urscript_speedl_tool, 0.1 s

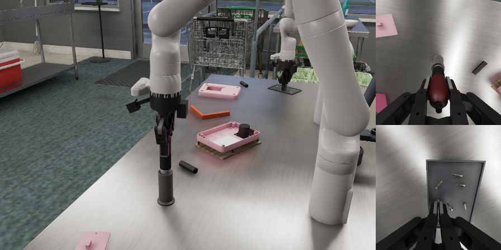R 502 551 1820, 1 100 0, 70 0 71, 2. L -55 407 834, -2 100 1, 16 -1 99, 29. Camera 579, 0 39 92, 100 0 0

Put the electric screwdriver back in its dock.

speedl(in_tool([0.000, 0.000, 0.000, 0.00, 0.00, 0.00]), a=5) # right
rq_move(255) # right
speedl(in_tool([0.000, 0.000, 0.000, 0.00, 0.00, 0.00]), a=5) # left
rq_move(90) # left
